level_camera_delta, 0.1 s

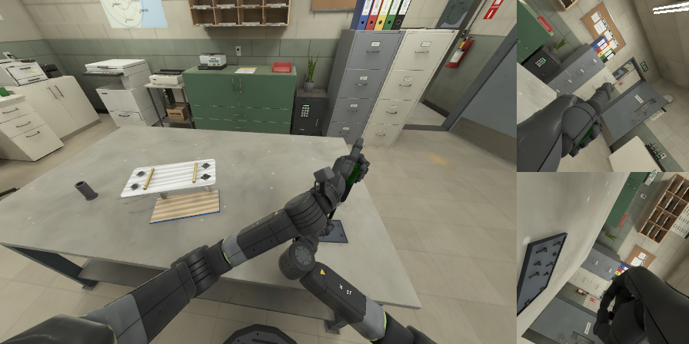R 236 495 333, 93 21 29, -30 0 95, 0, tips 18 40 106, 19 53 107, 7 44 68, -10 41 61, -21 40 56. L 290 272 328, 100 -7 0, 1 10 -99, 0, tips 66 -95 80, 22 -44 80, 5 -41 79, -11 -38 77, -29 -46 78. Base. Head 7 38. Camera 1378, -1 65 76, 100 1 0

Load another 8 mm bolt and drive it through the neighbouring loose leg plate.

R500500500500500500500t500501499i500499499m500500500r500500500l500500500 L500502501500500501501t498499500i500500495m501499495r500499496l500500499 B500500500
